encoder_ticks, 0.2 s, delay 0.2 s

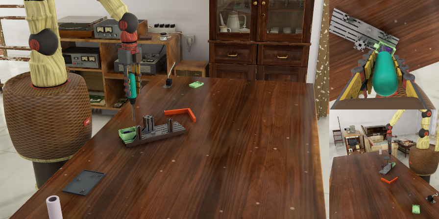R joints 8 -3 36 106 -2 41 14, 473 -67 243, -1 -2 -100, -36 -93 2, 36. Torso joints 247. Base. Camera 1083 -1502 809, -29 87 -39, 95 29 -4
2140,2012,2455,3258,2026,2518,2207,36,247,0,0,2048

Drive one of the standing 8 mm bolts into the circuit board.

2133,2020,2475,3267,2029,2487,2506,0,247,0,0,2048
